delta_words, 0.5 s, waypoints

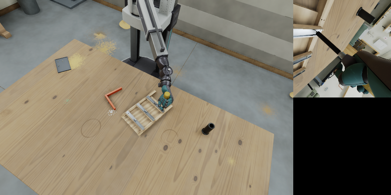R 133 800 444, -64 14 -76, 77 22 -60, 0, tips 36 64 102, 19 31 74, 5 29 74, -9 26 68, -20 27 67. Base. Camera 943, 6 84 54, 100 -7 0

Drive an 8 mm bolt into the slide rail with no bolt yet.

R up 1 near 1 tipaway 0t498503499i502498493m500500500r501501493l503501484 B500500500
